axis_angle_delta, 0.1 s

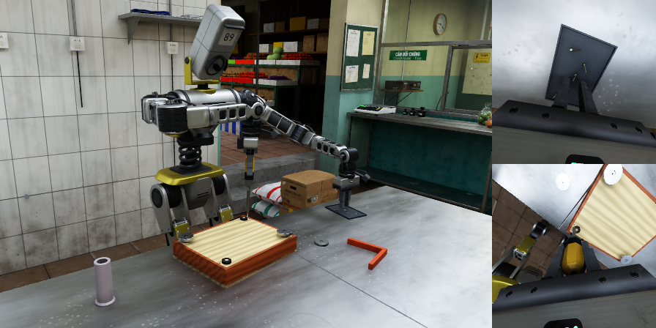R 355 -48 235, -1 0 -100, 71 -70 -1, 31. L 463 408 31, 0 0 -100, -18 -98 0, 18. Base. Camera 1262 -963 587, -69 68 -25, 70 71 2

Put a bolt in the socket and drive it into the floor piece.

right position: 0.3 0.2 -0.3; rotation: 0.57 -0.82 -0.02 0.7; gripper: 0.0
left position: 0.0 0.0 0.0
base: 0.0 0.0 0.0
